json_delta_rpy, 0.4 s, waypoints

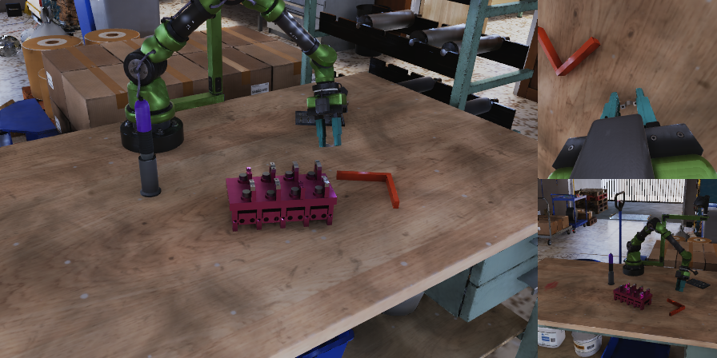R 320 368 38, 42 -14 -90, -79 -55 -28, 31. Camera 1270 -463 631, -72 49 -49, 55 84 2

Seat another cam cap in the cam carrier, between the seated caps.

{"arm": {"position": {"x": -7.0, "y": -6.3, "z": 3.5}, "rotation": {"roll": -9.9, "pitch": -6.0, "yaw": 22.2}, "grip": 0.29}}
